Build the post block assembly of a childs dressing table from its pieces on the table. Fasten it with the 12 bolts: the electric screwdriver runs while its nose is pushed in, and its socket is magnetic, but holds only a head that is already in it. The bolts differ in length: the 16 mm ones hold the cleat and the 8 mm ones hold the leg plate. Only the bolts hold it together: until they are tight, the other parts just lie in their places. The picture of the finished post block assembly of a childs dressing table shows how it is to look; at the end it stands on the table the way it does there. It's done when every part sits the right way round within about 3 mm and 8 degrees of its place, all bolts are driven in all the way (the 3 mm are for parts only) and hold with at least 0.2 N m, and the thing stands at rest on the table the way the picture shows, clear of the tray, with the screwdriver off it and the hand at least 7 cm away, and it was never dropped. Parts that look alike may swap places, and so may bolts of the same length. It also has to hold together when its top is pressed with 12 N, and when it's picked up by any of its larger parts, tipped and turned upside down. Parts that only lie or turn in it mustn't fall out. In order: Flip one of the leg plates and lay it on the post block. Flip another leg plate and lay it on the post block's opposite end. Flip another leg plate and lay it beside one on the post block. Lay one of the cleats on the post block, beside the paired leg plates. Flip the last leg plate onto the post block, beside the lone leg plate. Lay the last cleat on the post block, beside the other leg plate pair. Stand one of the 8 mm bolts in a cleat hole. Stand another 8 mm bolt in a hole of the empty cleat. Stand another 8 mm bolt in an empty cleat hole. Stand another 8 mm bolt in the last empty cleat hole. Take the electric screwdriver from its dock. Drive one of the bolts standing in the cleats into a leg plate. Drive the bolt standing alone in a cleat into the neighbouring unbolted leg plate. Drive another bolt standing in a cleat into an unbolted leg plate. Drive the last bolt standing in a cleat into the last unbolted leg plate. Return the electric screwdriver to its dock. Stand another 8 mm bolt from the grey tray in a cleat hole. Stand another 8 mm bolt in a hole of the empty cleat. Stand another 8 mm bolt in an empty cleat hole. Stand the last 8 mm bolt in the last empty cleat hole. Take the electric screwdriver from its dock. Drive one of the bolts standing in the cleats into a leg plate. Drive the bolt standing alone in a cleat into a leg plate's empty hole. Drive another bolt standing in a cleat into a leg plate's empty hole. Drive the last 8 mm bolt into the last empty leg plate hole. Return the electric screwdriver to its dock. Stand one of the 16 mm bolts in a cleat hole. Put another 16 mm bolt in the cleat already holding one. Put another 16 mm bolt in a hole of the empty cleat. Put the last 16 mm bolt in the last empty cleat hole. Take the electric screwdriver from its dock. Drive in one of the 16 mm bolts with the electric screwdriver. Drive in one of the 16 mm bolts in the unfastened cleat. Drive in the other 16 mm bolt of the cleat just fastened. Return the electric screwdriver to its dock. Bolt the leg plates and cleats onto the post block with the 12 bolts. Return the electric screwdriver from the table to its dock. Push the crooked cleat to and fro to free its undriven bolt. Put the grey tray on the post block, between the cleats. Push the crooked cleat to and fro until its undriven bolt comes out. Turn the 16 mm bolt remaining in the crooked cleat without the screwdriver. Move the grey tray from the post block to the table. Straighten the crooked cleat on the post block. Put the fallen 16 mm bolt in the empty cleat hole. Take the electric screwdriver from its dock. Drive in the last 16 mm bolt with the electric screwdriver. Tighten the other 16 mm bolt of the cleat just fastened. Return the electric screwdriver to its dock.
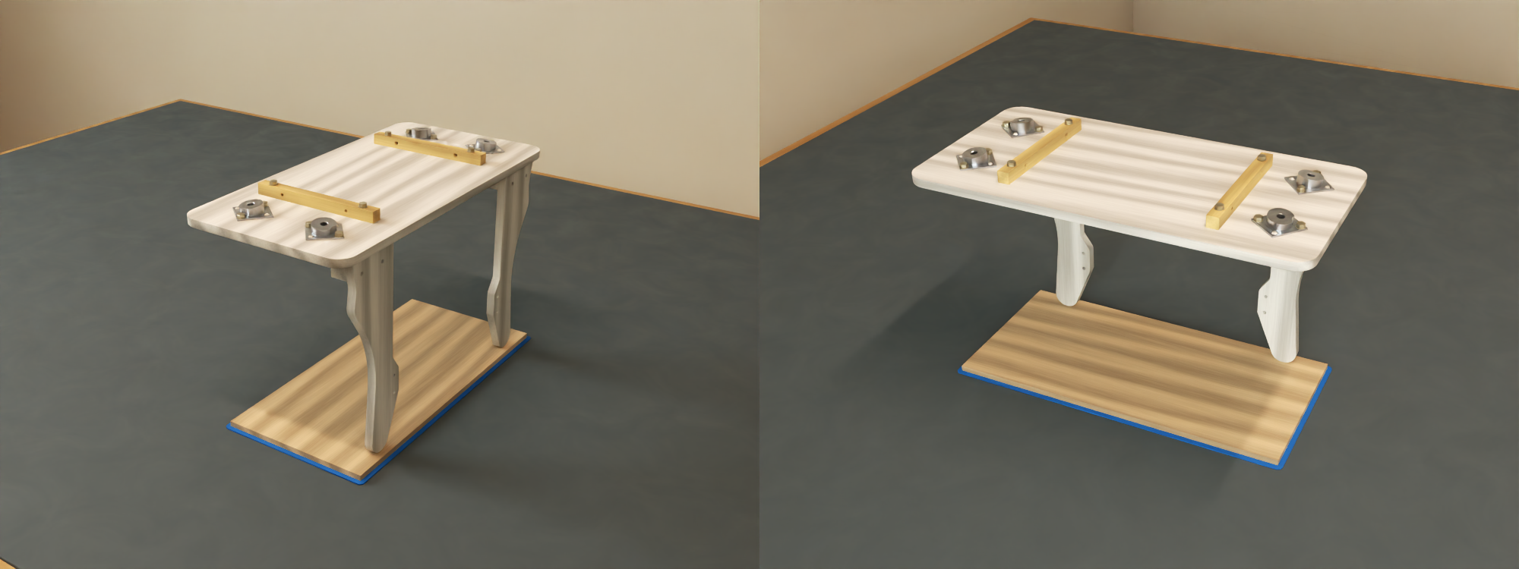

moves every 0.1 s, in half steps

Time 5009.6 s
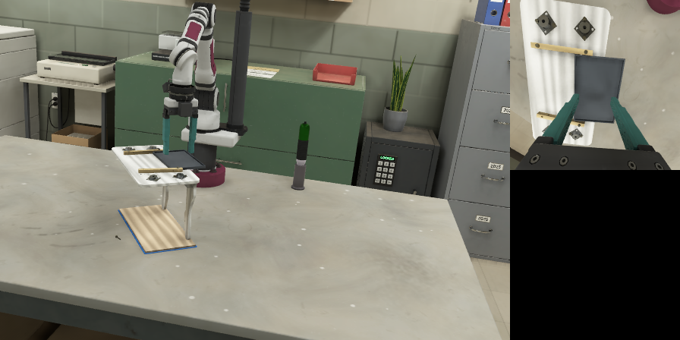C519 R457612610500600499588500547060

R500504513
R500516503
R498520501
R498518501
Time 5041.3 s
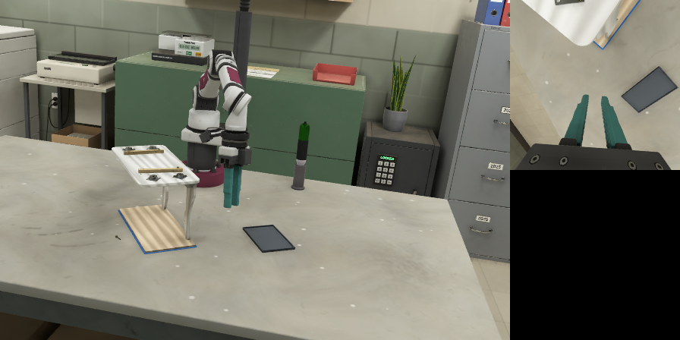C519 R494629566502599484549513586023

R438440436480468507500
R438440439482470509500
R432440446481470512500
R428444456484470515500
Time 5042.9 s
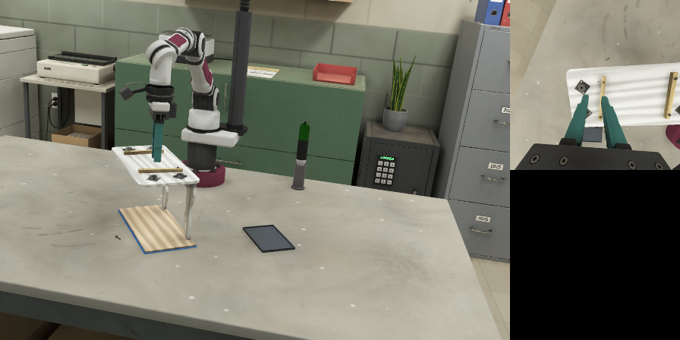C519 R447608580499600496470503595023

R497520522507496500500
R500514507
R501508502
hold
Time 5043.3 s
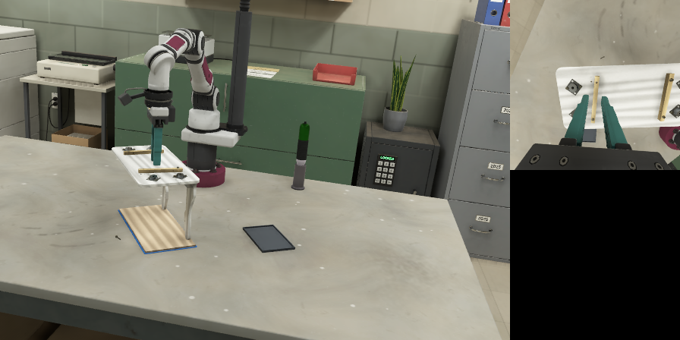C519 R446612583499600501467499594023

hold
hold
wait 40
R500500500500500500495
R500504500
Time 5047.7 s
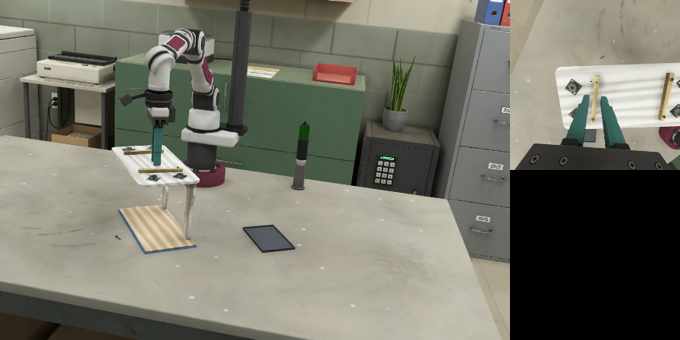C519 R447612583499600501467499594018

R500510500
R501516502
R501520502
R500518500
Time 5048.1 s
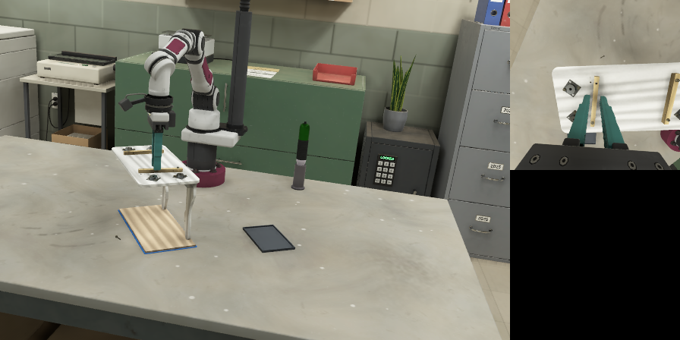C519 R447615584499600501467499595018

R500514500
R500508500500502500500
R502504499
hold
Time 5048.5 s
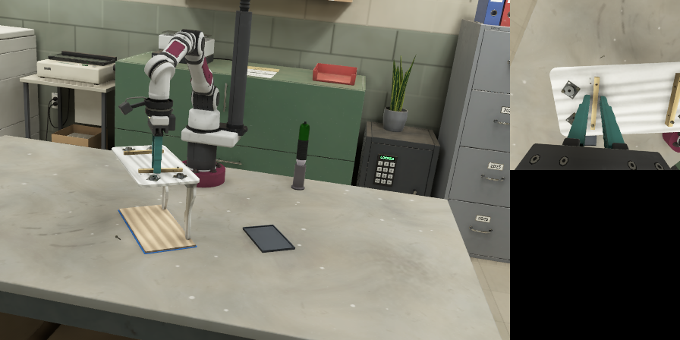C519 R447617584499600501468499595018

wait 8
R498502501
R498502501500500500490
hold
hold
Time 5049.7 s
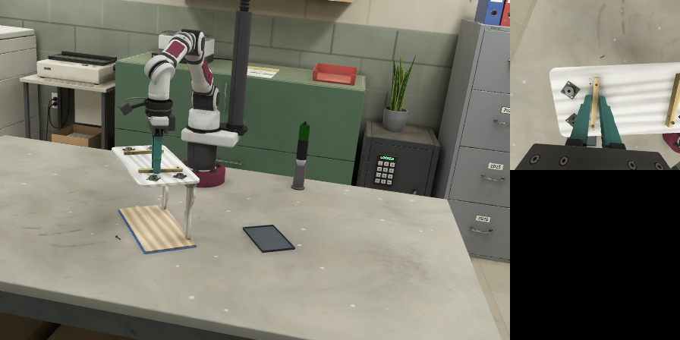C519 R447618584499600501468499595009

hold
R500500500500500500497
hold
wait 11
R500500500500500503500
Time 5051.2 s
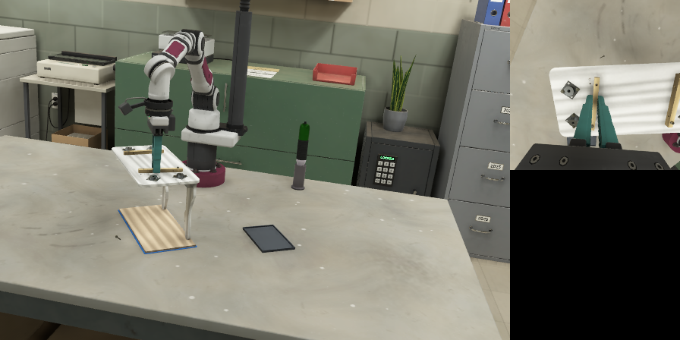C519 R447618584499600501468499595008

R500498500
R499498498498502504500
R500498497498502504500
R500498497498502504500
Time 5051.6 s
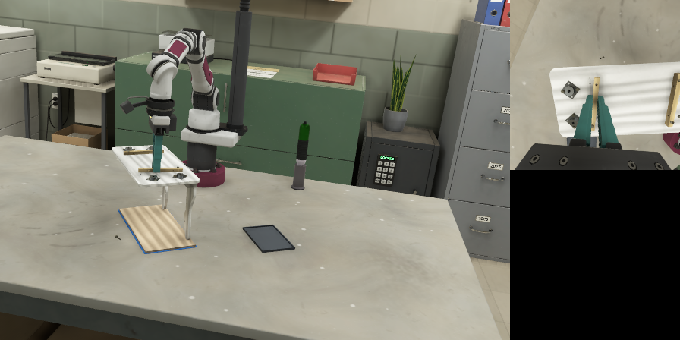C519 R447617584497600500468499595008

hold
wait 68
R502500499500500500500
R502500499500498500500
R500500497500496500500
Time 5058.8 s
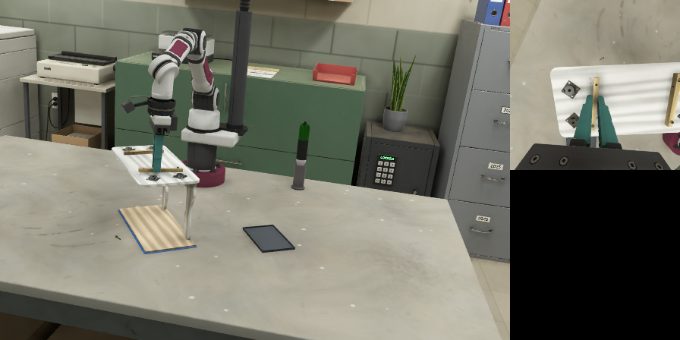C519 R447617584496600500468499595008

R502500496500494500500
R502500496500494500500
R504500495500494500500
R502500496500494500500
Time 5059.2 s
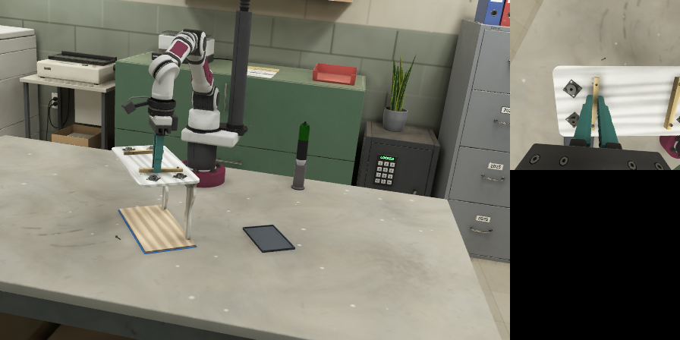C519 R447617583496600500463498593008

R502500496497494500500
R502500496497494500500
R502500496500494500500
hold
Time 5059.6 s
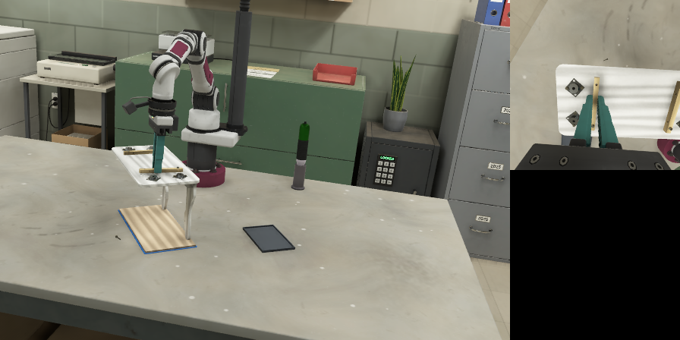C519 R447617582496600500458498591008

R500500497500498500500
hold
hold
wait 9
R502500499500500497500
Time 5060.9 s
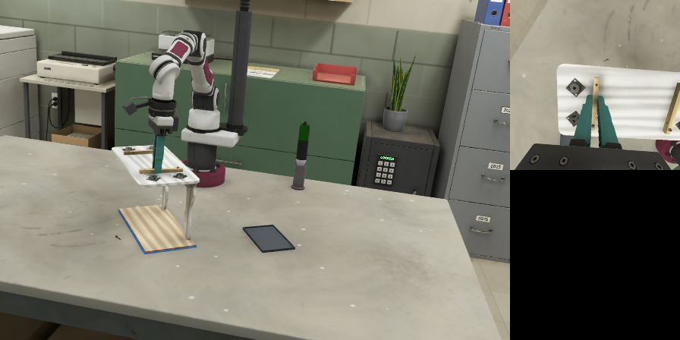C519 R447617582496600500457498590008

R502502499
R502504499502502496500
R500504500502502496500
hold
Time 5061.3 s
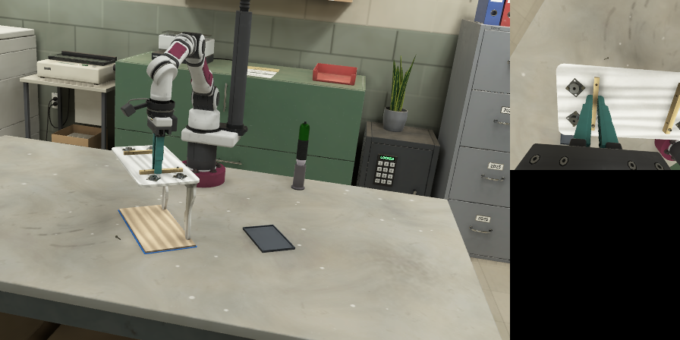C519 R448617582498600501457498590008

R502502499500500497500
hold
hold
hold
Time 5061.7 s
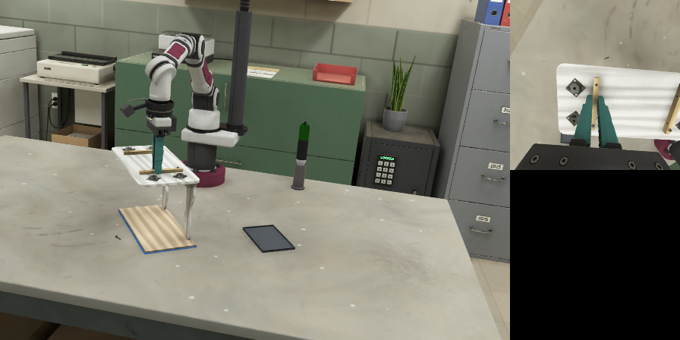C519 R448618582499600502457498590008

R502502499499502498500
hold
hold
hold
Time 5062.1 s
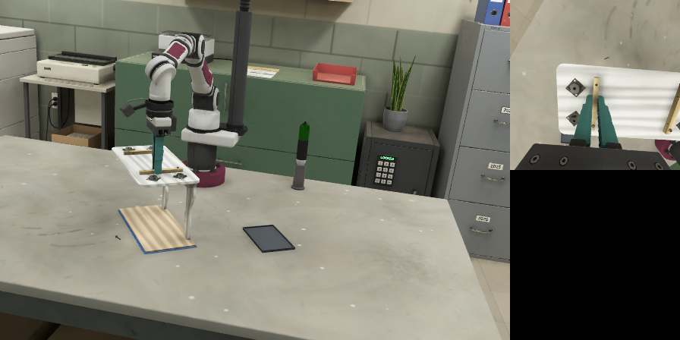C519 R448618582499600501457499590008

hold
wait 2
R502502499500502500511
hold
hold
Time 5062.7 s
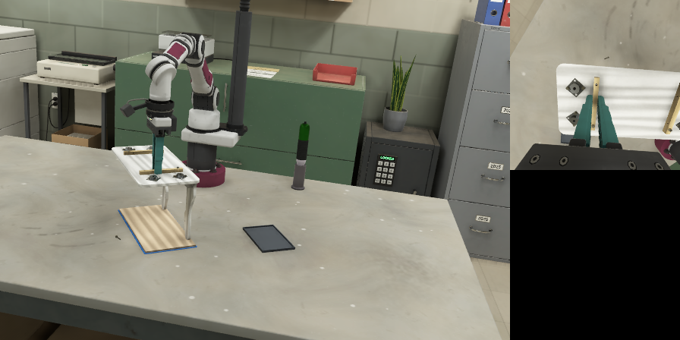C519 R448618582499600501457498590009

hold
R498500501
hold
hold
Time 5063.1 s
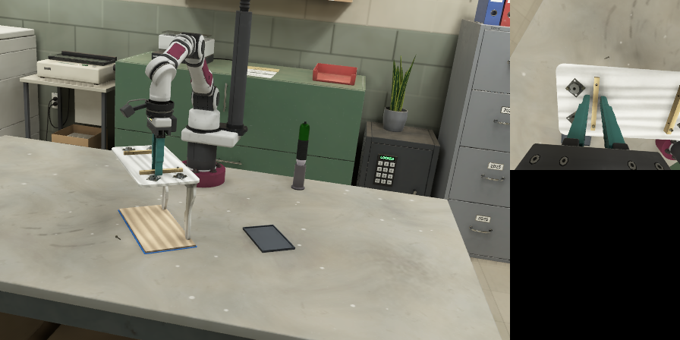C519 R448618582499600501458499591019

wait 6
R500498500
R500492500
R500486500
R500478500
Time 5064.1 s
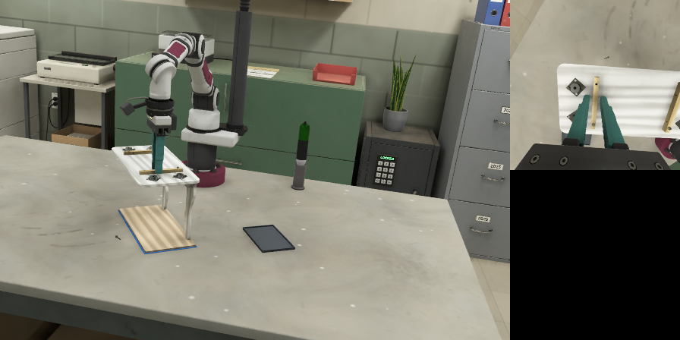C519 R448617582499600501458499591019

R501476502
R501478502
R500486500
hold
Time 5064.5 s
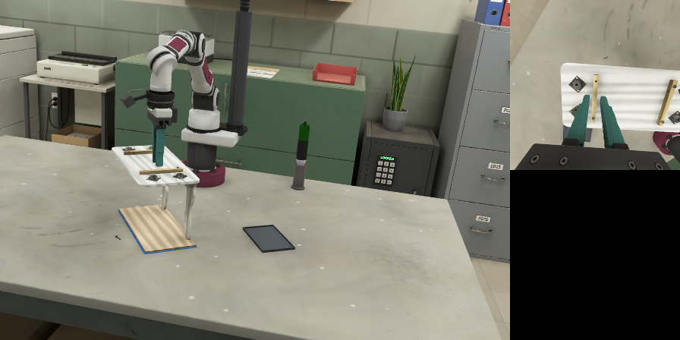C519 R448612582499600501458499591019

hold
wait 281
R500500500500500500496
R498496501
R497490500499502498500
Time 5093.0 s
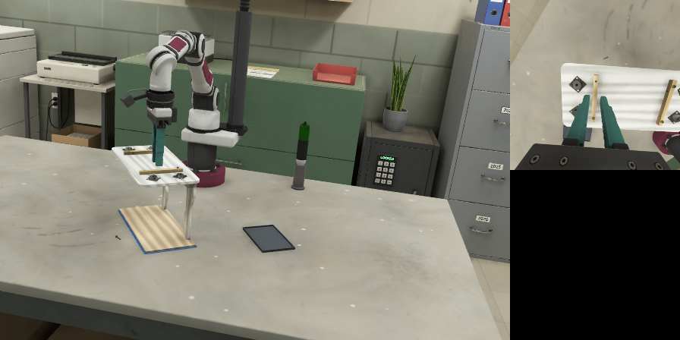C519 R448612582499600501458499591016

R488488501499508496500
R478490501501516494500
R467494502501526492500
R460500503500532490500
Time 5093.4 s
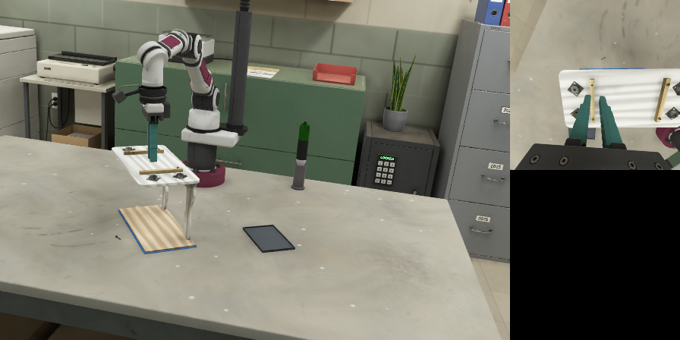C519 R445610582502600501465500594015

R455502503499534488500
R455504503499534488500
R454504502500534490500
R451504501500534490500
